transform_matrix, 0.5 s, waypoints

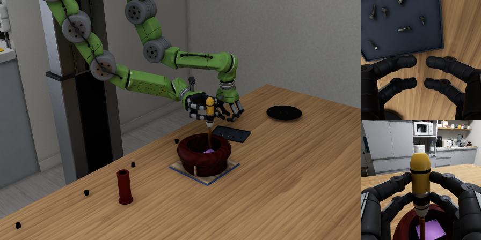R 556 62 205, 94 -35 2, -35 -94 1, 21, tips 18 -19 145, 18 19 145, -18 19 145, -18 -19 145. L 433 327 39, 0 8 -100, -100 -6 0, 11, tips 18 14 130, 18 -14 131, -18 -13 131, -18 13 130. Base. Camera 1526 -1045 883, -64 64 -43, 72 69 -4
right matrix: -0.017 -0.346 0.938 0.556 0.016 -0.938 -0.346 0.062 1.000 0.009 0.021 0.205; gripper: 0.021; thumb: 0.018 -0.019 0.145; index: 0.018 0.019 0.145; middle: -0.018 0.019 0.145; ring: -0.018 -0.019 0.145
left matrix: 0.063 -0.998 -0.005 0.433 -0.995 -0.063 0.080 0.327 -0.080 0.000 -0.997 0.039; gripper: 0.011; thumb: 0.018 0.014 0.130; index: 0.018 -0.014 0.131; middle: -0.018 -0.013 0.131; ring: -0.018 0.013 0.130
base: 0.000 0.000 0.000

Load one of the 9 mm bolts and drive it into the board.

right matrix: -0.012 -0.348 0.937 0.557 0.014 -0.938 -0.348 0.062 1.000 0.009 0.016 0.206; gripper: 0.008; thumb: 0.018 0.008 0.131; index: 0.017 -0.021 0.121; middle: -0.019 -0.021 0.120; ring: -0.019 0.020 0.121
left matrix: 0.061 -0.998 -0.005 0.433 -0.994 -0.061 0.086 0.326 -0.086 0.000 -0.996 0.038; thumb: 0.018 0.013 0.130; index: 0.018 -0.013 0.131; middle: -0.018 -0.013 0.130
